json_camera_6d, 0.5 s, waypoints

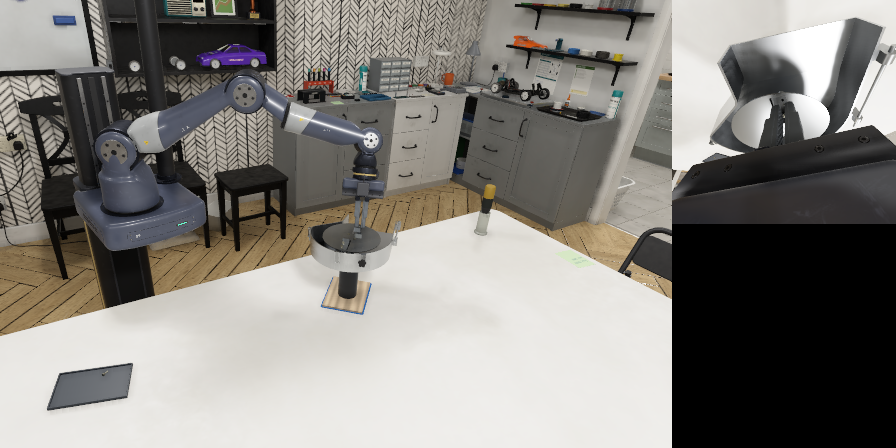R 66 -3 1241, -9 99 14, 99 10 -7, 6. Base. Camera 776, 5 -88 -46
{"arm": {"position": [0.066, -0.003, 1.241], "rotation": [0.086, -0.131, 0.988, 0.992, 0.100, -0.073], "gripper": 0.006}, "base": [0.000, 0.000, 0.000]}

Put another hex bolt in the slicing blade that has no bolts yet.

{"arm": {"position": [0.066, -0.002, 1.242], "rotation": [0.085, -0.130, 0.988, 0.992, 0.101, -0.072], "gripper": 0.020}, "base": [0.000, 0.000, 0.000]}
